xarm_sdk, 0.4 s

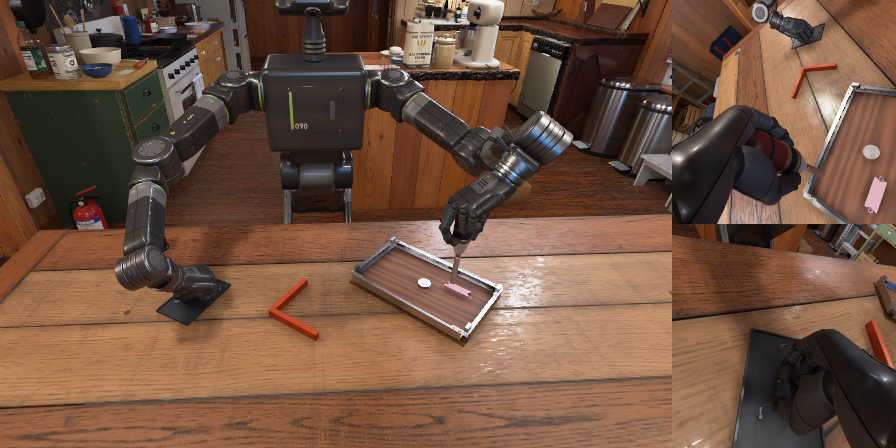R 485 -294 -2, -17 -15 -98, -66 75 0, 0, tips 18 39 105, 21 52 107, 7 43 73, -10 41 65, -22 40 59. L 576 281 222, 0 0 -100, -17 98 0, 28, tips 15 -24 124, 23 -67 126, 6 -67 125, -10 -43 56, -22 -42 51. Base. Camera 1194 1 658, -84 5 -54, 5 100 0
right.set_servo_cartesian([485.0, -294.2, -2.3, -180.0, -12.8, -138.5])
right.set_gripper_position(0)
right.move_thumb(18.1, 39.1, 105.5)
right.move_index(20.9, 51.7, 107.2)
right.move_middle(6.7, 43.2, 72.8)
right.move_ring(-9.7, 40.7, 65.3)
right.move_little(-21.5, 39.5, 58.7)
left.set_servo_cartesian([575.7, 280.9, 222.5, 179.8, 0.1, -169.9])
left.set_gripper_position(246)
left.move_thumb(15.3, -24.4, 124.0)
left.move_index(23.4, -67.3, 125.5)
left.move_middle(6.0, -67.1, 125.1)
left.move_ring(-9.8, -43.2, 56.0)
left.move_little(-22.2, -41.5, 50.8)
base.move(0.0, 0.0, 0.0)

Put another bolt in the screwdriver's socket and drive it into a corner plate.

right.set_servo_cartesian([484.3, -295.1, 0.3, -179.9, -12.8, -138.5])
right.move_thumb(20.0, 54.7, 96.0)
right.move_index(22.7, 37.1, 97.3)
right.move_middle(6.7, 43.2, 68.6)
right.move_ring(-9.7, 40.6, 61.1)
right.move_little(-20.7, 40.0, 55.2)
left.set_servo_cartesian([575.7, 280.8, 223.6, 179.9, 0.1, -169.9])
left.set_gripper_position(110)
left.move_thumb(18.8, -57.4, 111.9)
left.move_index(21.0, -47.6, 118.7)
left.move_middle(6.2, -53.2, 119.3)
left.move_ring(-9.9, -43.3, 55.8)
left.move_little(-22.0, -41.5, 50.7)
base.move(-0.1, 0.0, 0.0)
